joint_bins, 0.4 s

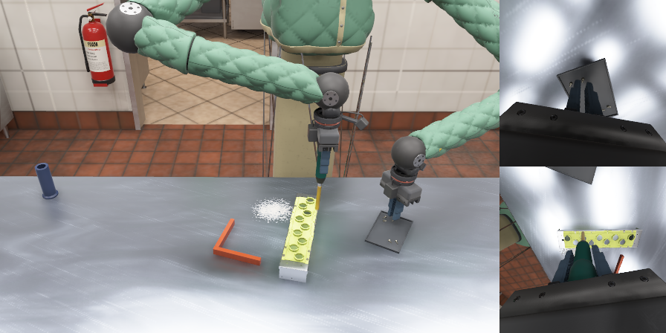R joints 80 35 -103 115 -106 77 -7, 632 -44 217, 1 0 -100, 100 0 1, 34. L joints 48 46 -83 109 54 -77 2, 613 179 33, 0 -1 -100, 89 45 0, 9. Torso joints 848. Base. Camera 1618 -223 877, -83 -1 -56, -1 100 0

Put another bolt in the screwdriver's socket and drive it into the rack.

127 128 128 128 127 127 128 0 127 128 128 127 128 129 131 23 128 128 128 128
